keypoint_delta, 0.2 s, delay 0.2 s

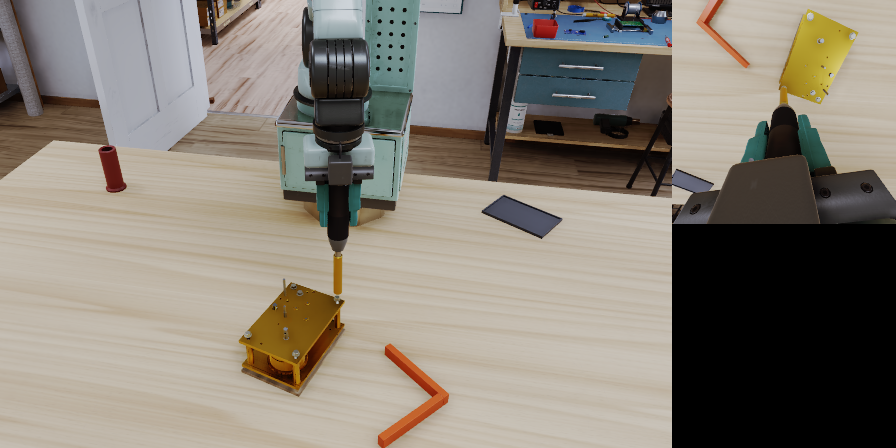R 3 475 722, 0 100 1, -100 0 -6, 33. Camera 719, 0 56 83, 100 0 0

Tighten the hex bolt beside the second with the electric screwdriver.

R499503500468500497534500502
